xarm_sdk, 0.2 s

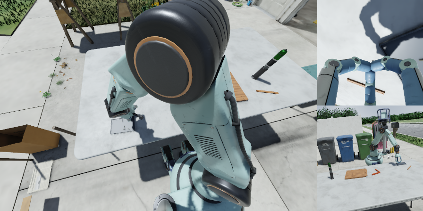R 353 299 44, 34 -4 -94, -34 92 -17, 0, tips 0 -6 132, 8 5 133, -6 4 132. Base. Head -14 62. Camera 41 195 650, 46 -11 -88, -24 -97 0
arm.set_servo_cartesian([353.4, 298.6, 44.4, -169.9, 17.6, -156.7])
arm.set_gripper_position(0)
arm.move_thumb(0.0, -6.5, 132.2)
arm.move_index(7.5, 4.9, 132.7)
arm.move_middle(-6.5, 4.2, 132.0)
base.move(0.0, 0.0, 0.0)
head.move(-14.0, 61.9)

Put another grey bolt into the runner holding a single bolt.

arm.set_servo_cartesian([354.8, 270.1, 48.8, -170.6, 16.8, -160.4])
arm.move_thumb(0.0, -3.8, 130.8)
arm.move_index(2.5, 1.9, 128.7)
arm.move_middle(-2.5, 1.2, 129.0)
head.move(-14.2, 61.8)
